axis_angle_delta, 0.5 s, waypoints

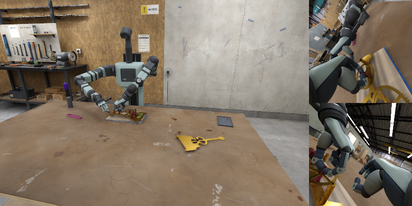R 615 -39 57, 38 57 -73, 77 24 59, 5, tips 15 27 90, 15 53 92, 6 37 62, -9 34 55. L 555 14 43, 0 -4 -100, -24 97 -4, 0, tips 15 -31 90, 16 -45 92, 6 -38 54, -9 -35 48. Base. Camera 1681 362 526, -94 -7 -34, -7 100 0

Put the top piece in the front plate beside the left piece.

right position: 0.0 0.0 0.0; gripper: 0.5; thumb: 0.0 0.0 0.0; index: 0.0 0.0 -0.1; middle: 0.0 0.0 0.0; ring: 0.0 0.0 0.0
left position: 0.0 0.0 -0.3; gripper: 0.0; thumb: 0.0 -0.4 -0.2; index: 0.0 0.3 -0.2; middle: 0.0 0.0 0.0; ring: 0.0 0.0 0.0
base: 0.0 0.0 0.0
